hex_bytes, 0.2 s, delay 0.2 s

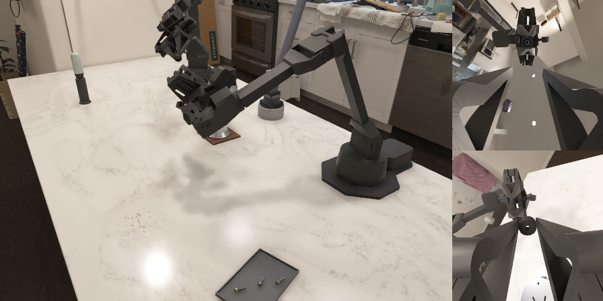R -138 261 1007, 17 39 -91, -73 67 15, 19. L -99 279 913, -21 -35 91, -63 -67 -40, 36. Camera 565, 0 49 87, 100 0 0

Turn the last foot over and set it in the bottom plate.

8097AC87E82F8067EFC5D800800800800800800749
